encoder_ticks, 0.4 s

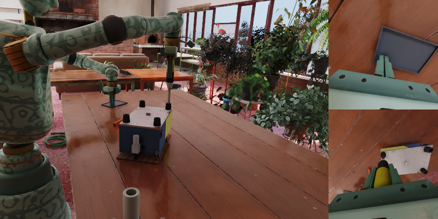R joints 121 24 -106 53 -111 118 17, 641 -239 293, 0 0 -100, -49 -87 0, 33. L joints 78 55 -85 97 -132 92 142, 502 309 16, 0 -1 -100, 81 59 0, 2. Torso joints 254. Base. Camera 182 -1217 459, 39 87 -29, 92 -40 4
3426,2323,848,2646,782,3388,2240,33,2936,2674,1078,3152,541,3095,3664,2,254,0,0,2048

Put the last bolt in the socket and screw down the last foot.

3429,2327,848,2658,781,3389,2247,22,2936,2674,1078,3153,541,3095,3664,0,254,0,0,2048
